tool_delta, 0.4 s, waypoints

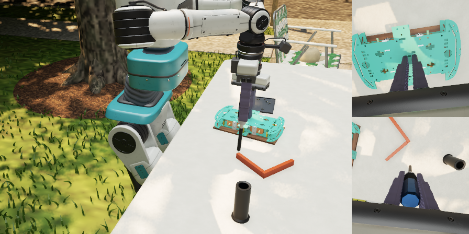R 185 437 835, -1 100 0, -28 0 -96, 28. L 264 597 1138, 0 100 0, -86 0 51, 9. Base. Camera 658, -1 47 88, 100 1 0

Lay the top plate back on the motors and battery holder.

R500500499500500500490 L503500500500500500501 B500500500
